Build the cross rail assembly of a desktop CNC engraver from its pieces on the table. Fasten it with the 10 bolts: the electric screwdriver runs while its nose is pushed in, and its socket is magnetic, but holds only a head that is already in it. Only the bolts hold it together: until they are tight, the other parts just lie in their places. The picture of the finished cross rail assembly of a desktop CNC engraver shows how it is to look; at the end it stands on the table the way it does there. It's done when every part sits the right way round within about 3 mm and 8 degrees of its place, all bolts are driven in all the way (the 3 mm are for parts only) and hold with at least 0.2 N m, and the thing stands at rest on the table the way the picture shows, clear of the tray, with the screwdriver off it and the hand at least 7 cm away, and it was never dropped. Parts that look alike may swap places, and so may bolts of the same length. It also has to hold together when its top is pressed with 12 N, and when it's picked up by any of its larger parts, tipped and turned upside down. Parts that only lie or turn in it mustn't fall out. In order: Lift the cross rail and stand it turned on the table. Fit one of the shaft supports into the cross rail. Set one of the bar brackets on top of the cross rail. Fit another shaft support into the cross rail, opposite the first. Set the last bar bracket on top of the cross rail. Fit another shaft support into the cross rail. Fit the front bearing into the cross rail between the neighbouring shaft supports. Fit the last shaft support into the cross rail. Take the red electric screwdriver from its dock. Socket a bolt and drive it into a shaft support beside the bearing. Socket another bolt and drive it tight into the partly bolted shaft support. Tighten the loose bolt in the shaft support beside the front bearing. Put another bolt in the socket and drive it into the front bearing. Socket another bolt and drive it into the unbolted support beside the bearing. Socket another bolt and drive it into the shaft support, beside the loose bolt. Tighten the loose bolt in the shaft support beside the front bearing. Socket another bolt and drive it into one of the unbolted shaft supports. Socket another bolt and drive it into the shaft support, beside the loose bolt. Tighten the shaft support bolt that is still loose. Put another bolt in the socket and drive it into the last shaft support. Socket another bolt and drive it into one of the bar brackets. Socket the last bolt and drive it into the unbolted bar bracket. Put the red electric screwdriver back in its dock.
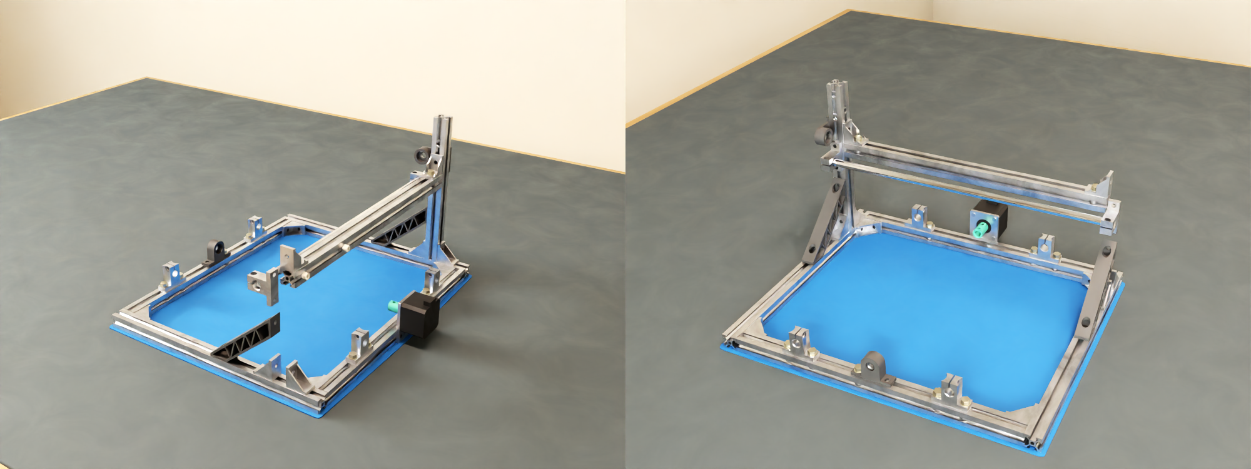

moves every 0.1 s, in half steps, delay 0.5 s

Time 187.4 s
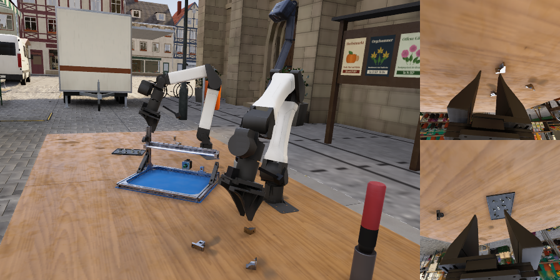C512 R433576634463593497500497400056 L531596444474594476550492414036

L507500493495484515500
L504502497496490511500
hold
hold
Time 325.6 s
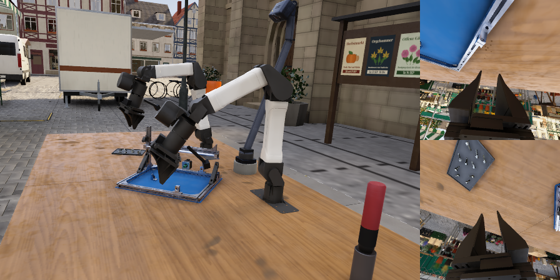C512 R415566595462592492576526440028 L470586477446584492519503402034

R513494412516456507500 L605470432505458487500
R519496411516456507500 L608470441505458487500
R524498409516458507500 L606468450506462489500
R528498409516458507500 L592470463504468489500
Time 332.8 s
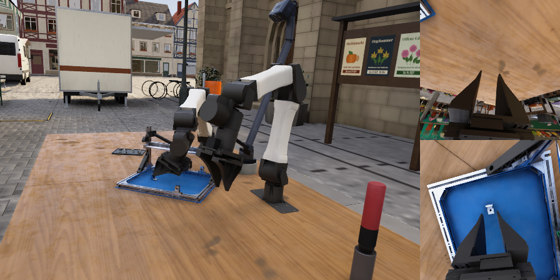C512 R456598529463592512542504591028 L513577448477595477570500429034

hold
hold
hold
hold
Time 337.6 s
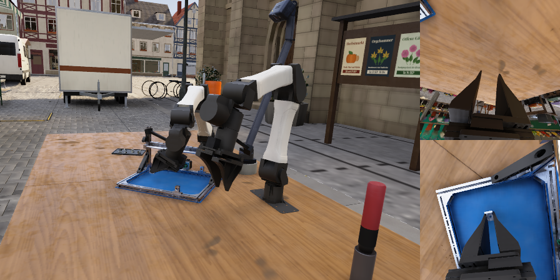C512 R452590528461592505538511592013 L513577448477595477570500429034

R496434603512504500500
R496448601514506499500
R497464588512506500500
R497484564
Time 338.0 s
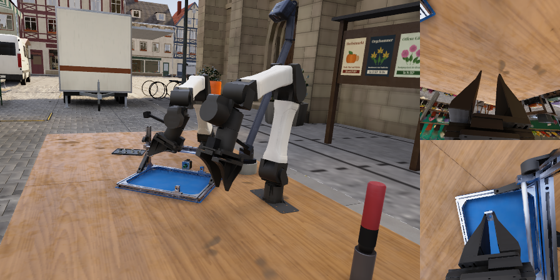C512 R449575535459591500534516593013 L513577448477595477570500429034

R494500542506502501500
R495508524
R494508511
R495502505
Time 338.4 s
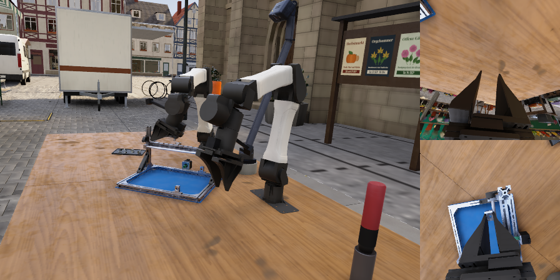C512 R449567550460591507537509593013 L513577448477595477570500429034

hold
hold
hold
hold
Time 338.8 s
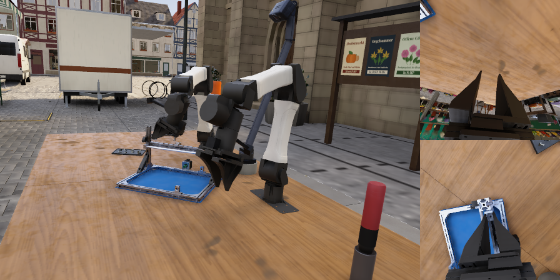C512 R449569555461591511538505593013 L513577448477595477570500429034

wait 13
R493498504501498504500
R490504502505498505500
R490506500507498505500
hold
hold
hold
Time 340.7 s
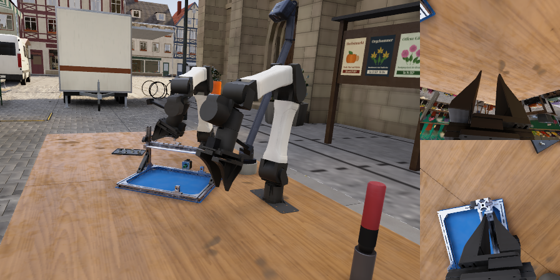C512 R449569555461591511537505593013 L513577448477595477570500429034

hold
hold
hold
hold
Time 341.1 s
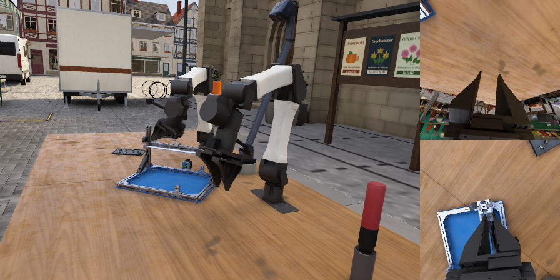C512 R448570555459590512537504593013 L513577448477595477570500429034

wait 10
R496508499
R498510498504500499500
R498514500506500499500
R498516498506500499500
R496512499
hold
hold
hold
hold
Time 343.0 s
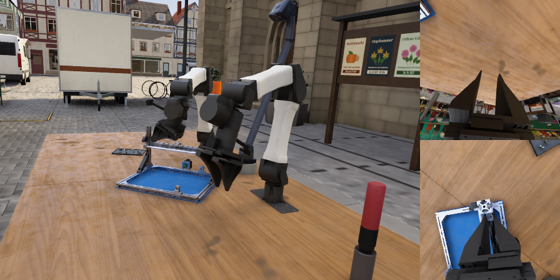C512 R448571555459590514537503593013 L513577448477595477570500429034

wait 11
R498508500502500500519
R498502500
R496500501500500500500
hold
hold
hold
hold
hold
hold
hold
hold
hold
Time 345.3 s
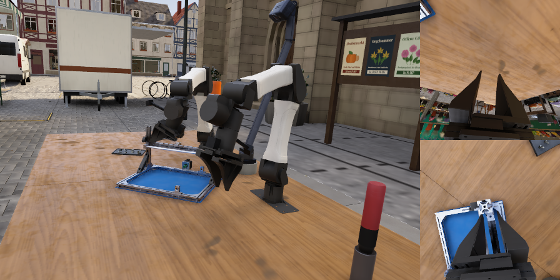C512 R448571555459590513537503593032 L513577448477595477570500429034

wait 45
R498498500
R499496496
R501494494498498500500
R504490491
R510488490500500500500
R518480488500500498500
R526476487
R525478485497502496500
R520484486495504495500
R509486486486506491500
R503484483477510488500
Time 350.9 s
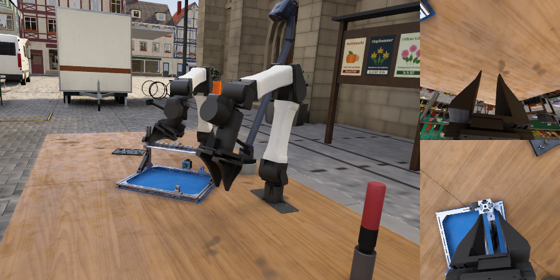C512 R449569555459590513537503593032 L513577448477595477570500429034

R500486478471512486500
R496482472466514482500
R492476469462514481500
R489470466458514482500
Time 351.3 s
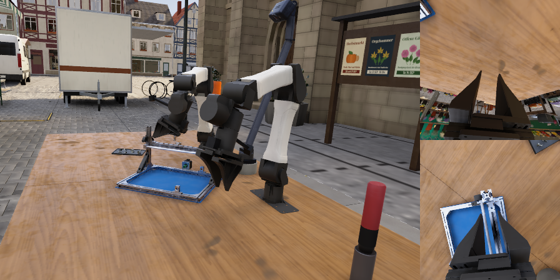C512 R452565553461591511538505592032 L513577448477595477570500429034

R481460465456516484500
R471450467456518486500
R458436474457518490500
R447424482456520497500
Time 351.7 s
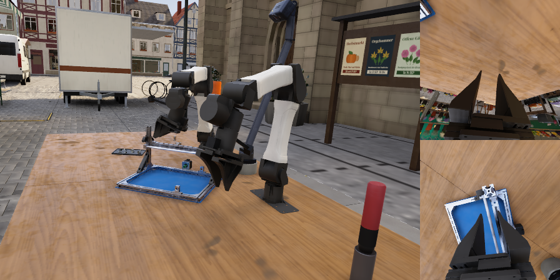C512 R452565549470595501544513589032 L513577448477595477570500429034

R438420496459524500500
R431424514464528503500
R422446538474532503500
R417472564487536505500
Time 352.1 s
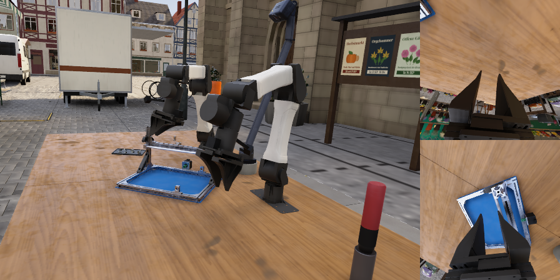C512 R450562545478596484552525581032 L513577448477595477570500429034

R417496582495538503500
R425516593500540500500
R437528603505540497500
R446534605509542496500
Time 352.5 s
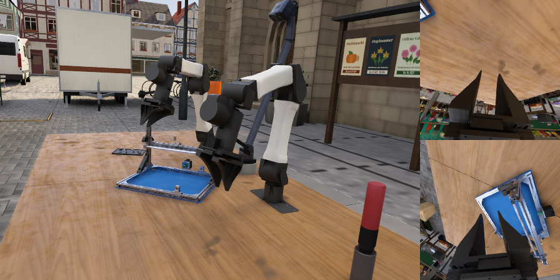C512 R439551544476591467564541565032 L513577448477595477570500429034

R453536610509542496500
R458536613509542494500
R465536617507542494500
R471536620507542494500
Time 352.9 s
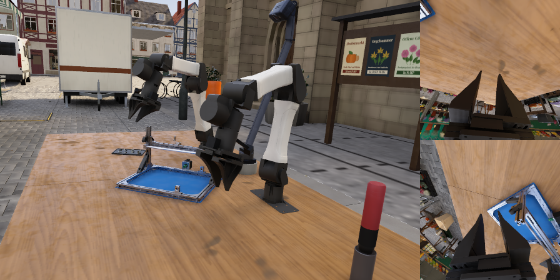C512 R425551558469591471577542549032 L513577448477595477570500429034

R480538624509542496500
R489538625509542494500
R496540623509542494500
R502540622509544494500
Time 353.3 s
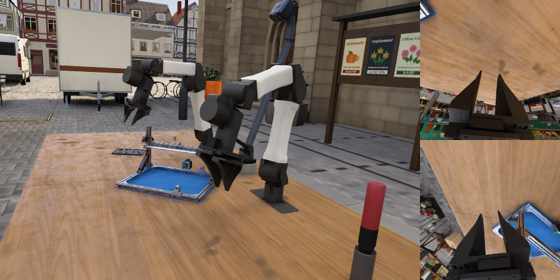C512 R417559576468593485588536532032 L513577448477595477570500429034

R511540622509544494500
R520538620509544494500
R530538618509544494500
R540540616509544492500
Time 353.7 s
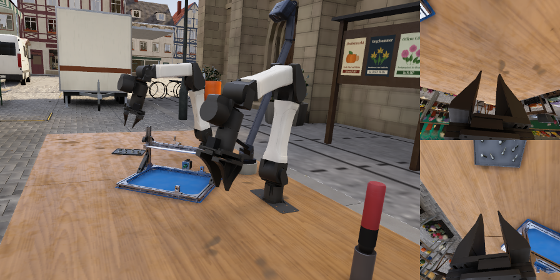C512 R413566597470595498595530512032 L513577448477595477570500429034

R547542613509544492500
R557542611508544490508
R569540607508544488500
R578540601506542489500
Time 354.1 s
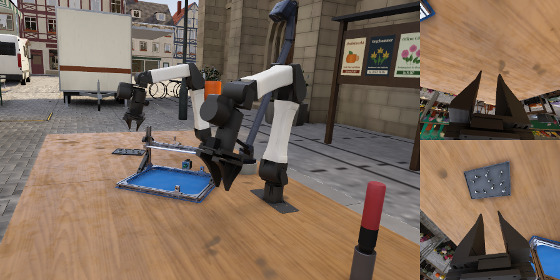C512 R415573617476596511596525489032 L513577448477595477570500429034

R584538591505542487500
R588538584505542487500
R595538575505542487500
R601540567505542487500
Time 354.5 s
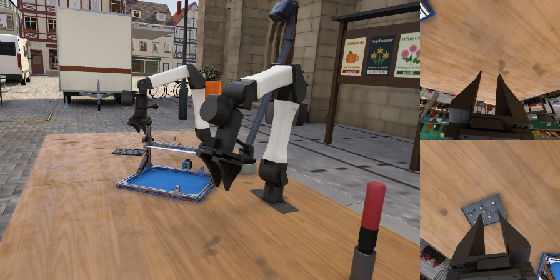C512 R423581636486597521592520467040 L513577448477595477570500429034

R608538558505542485500
R610536547505542485500
R597530533503536487500
R576522523502530491500
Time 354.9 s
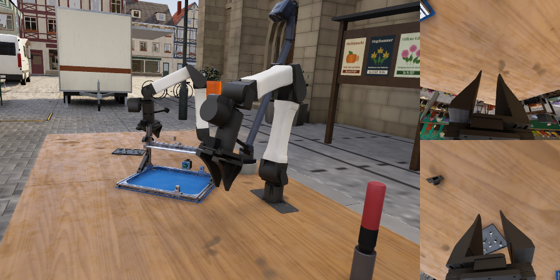C512 R437588651501597525583514446040 L513577448477595477570500429034

R548514515503520495500
R526508509
R513504505
hold
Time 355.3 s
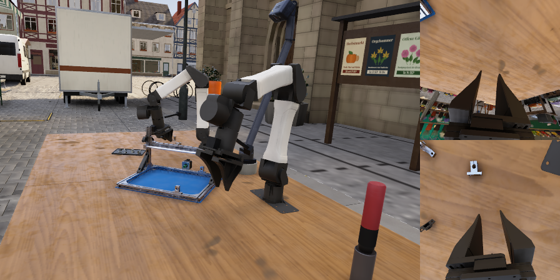C512 R455594661516595526569508428040 L513577448477595477570500429034

hold
hold
hold
hold
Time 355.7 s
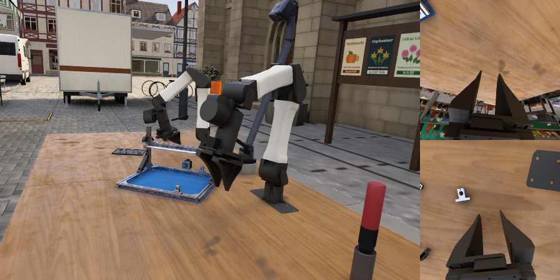C512 R463597663523594524562505421040 L513577448477595477570500429034

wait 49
R498498502
R496498501501504506500
R498498502504510507500
R500498502504516509500
R503500504507526515500
R504500507508532519500
R504500507508538521500
R504498509508538521500
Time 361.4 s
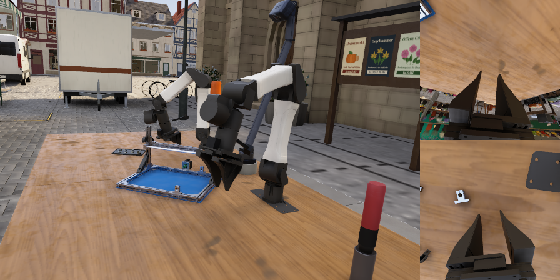C512 R463597663522594524561506421040 L513577448477595477570500429034

R504500507509540523500
R504500507509540523500
R502498508509542523500
R502498510509540523500
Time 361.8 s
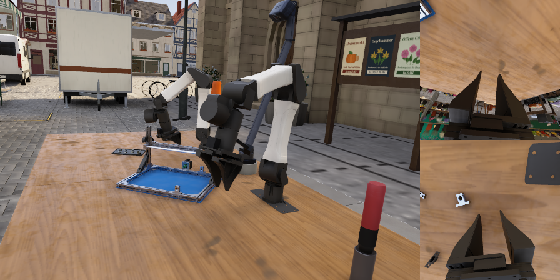C512 R463597664519595524550512414040 L513577448477595477570500429034

R502498510507540523500
R502498510507540523500
R500496510507540523500
R500496510509542523500
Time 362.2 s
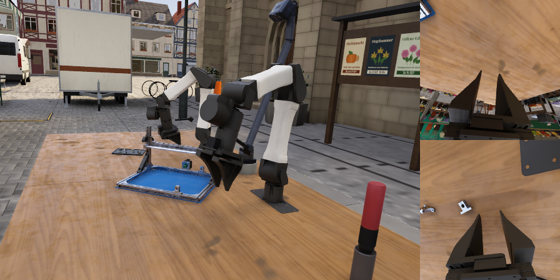C512 R464597665512596526525522406040 L513577448477595477570500429034

R500498510509542523500
R498498511507540523500
R498496513507540523500
R497494513507540523500
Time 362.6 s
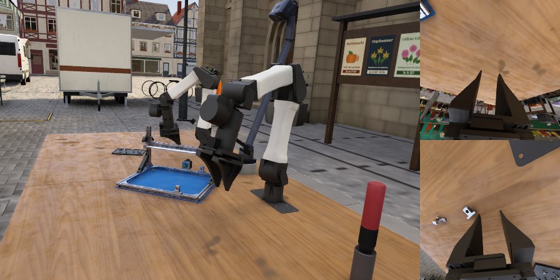C512 R464596667506596528500528404040 L513577448477595477570500429034

R497496513507540523500
R495496513507540523500
R497496515507540525500
R497496517507540525500
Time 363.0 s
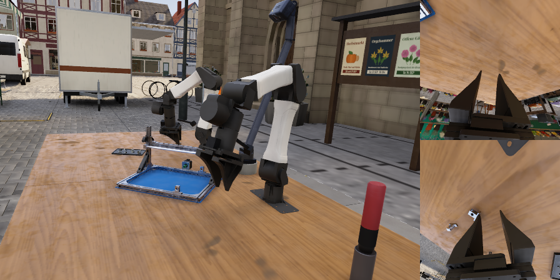C512 R463595669501595531474530408040 L513577448477595477570500429034

R498496519507540525500
R498498521505538525500
R498498523506538527500
R498500523506538529500
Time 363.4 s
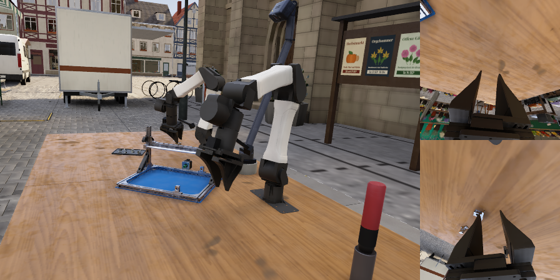C512 R462595670496594534453528416040 L513577448477595477570500429034

R497500523506536529500
R497500525504536530500
R497498527504534530500
R500498529504532532500
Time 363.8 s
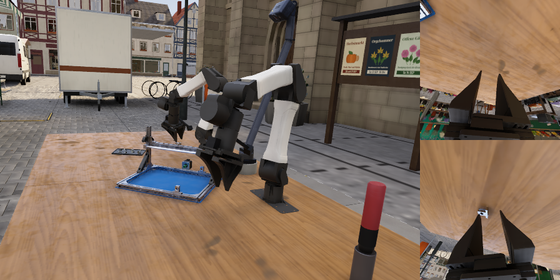C512 R462594674491592539429521432040 L513577448477595477570500429034

R501500526506526527500
R502500522504520522500
R503502514503514516500
hold
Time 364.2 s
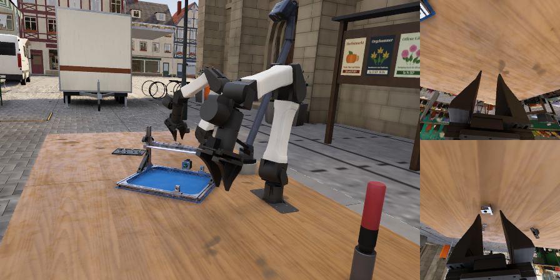C512 R461594678484588544414510450040 L513577448477595477570500429034

hold
hold
hold
hold
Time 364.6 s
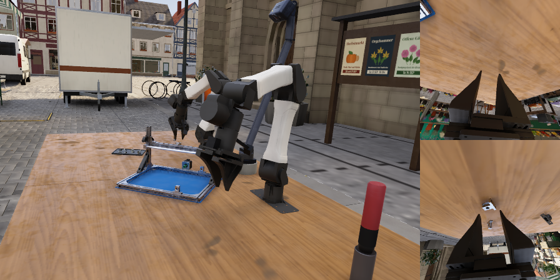C512 R461593682479585549407498462040 L513577448477595477570500429034

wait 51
R498496500500500502500
R496492501500498500488
R497488505498492498500
R500484508493486495500
R502484510492476491500
R508490509489470488500
R513496503489464486500
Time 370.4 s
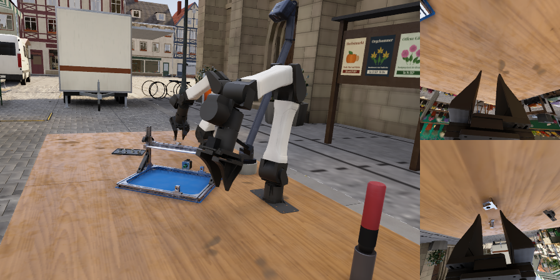C512 R462594683478584550407497464040 L513577448477595477570500429034

R517498503491462486500
R516498501491460486500
R516498501491458486500
R515498501491458487500
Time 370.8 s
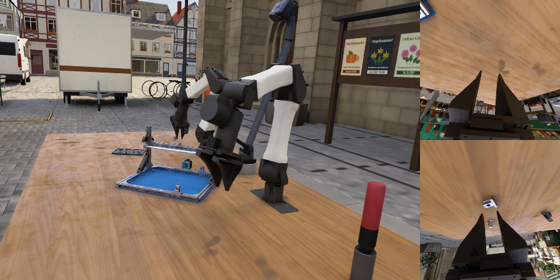C512 R462592683477586545410499456028 L513577448477595477570500429034

R513500502492458489500
R513500503490458492500
R513500503490458492500
R511498506491458494500
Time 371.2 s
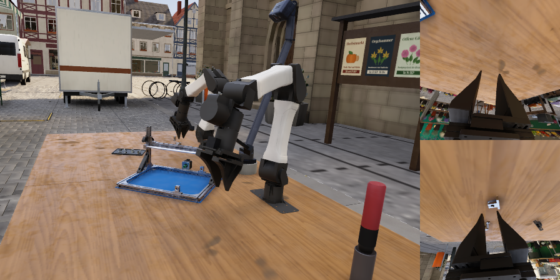C512 R465592683476591534423503437028 L513577448477595477570500429034

R509498506491456496500
R507500507491456498500
R507500507492456500500
R506500507492458502500
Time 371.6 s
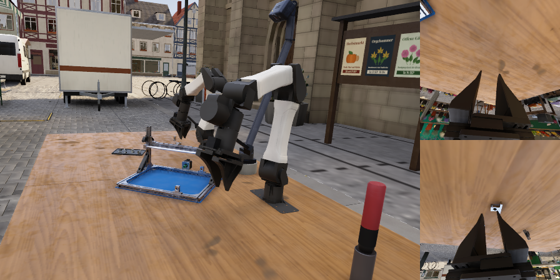C512 R468592683475594523441504419028 L513577448477595477570500429034

R506500507493458504500
R503500505493456506500
R501500504493456506500
R499500504493456507500
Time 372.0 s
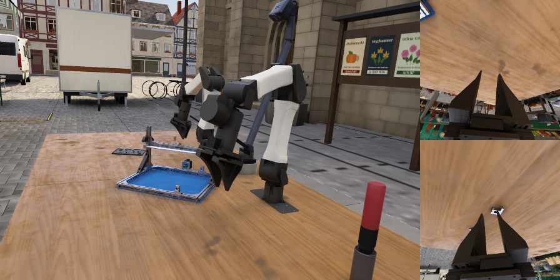C512 R469593684473596512464501407028 L513577448477595477570500429034

R497502507494458509500
R497502507494458511500
R495500505495458513500
R493498506495458515500
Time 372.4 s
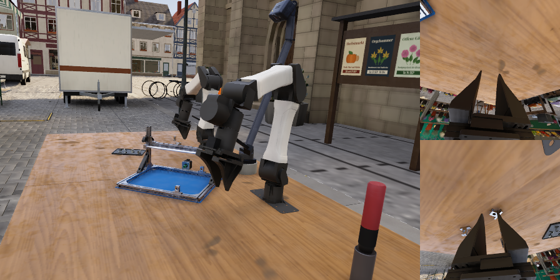C512 R471593684471596500488497401028 L513577448477595477570500429034

R491498504495460517500
R491498504496462519500
R489498504496462521500
R489498506498462523500
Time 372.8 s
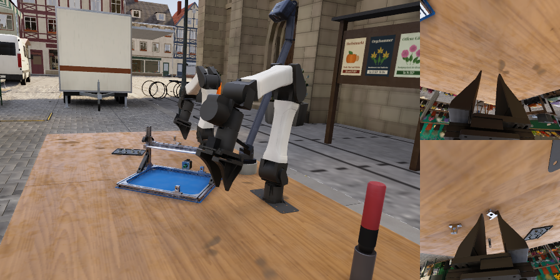C512 R471594685467594489514493401028 L513577448477595477570500429034

R487496507498464523500
R489496506500470520500
R491494506499478516500
R493496504
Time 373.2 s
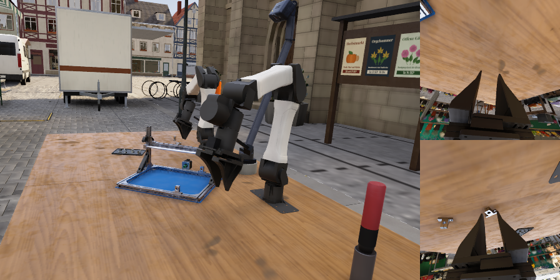C512 R469594685463590478538493408028 L513577448477595477570500429034

R495496503499494506500
hold
hold
R498500502
